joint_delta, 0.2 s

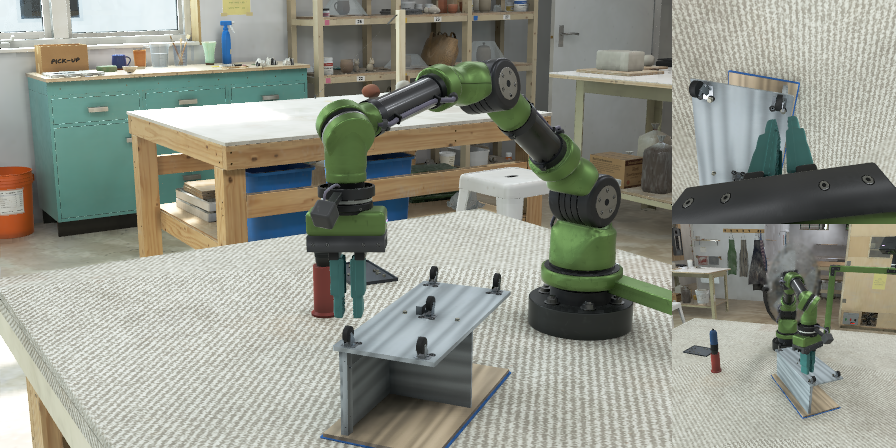R joints -9 46 14 55 -36 93 118, 532 159 167, 2 4 -100, 81 -58 -1, 12. Camera 1087 1149 540, -46 -85 -23, -88 48 -2

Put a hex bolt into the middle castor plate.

R511468499532502499493500
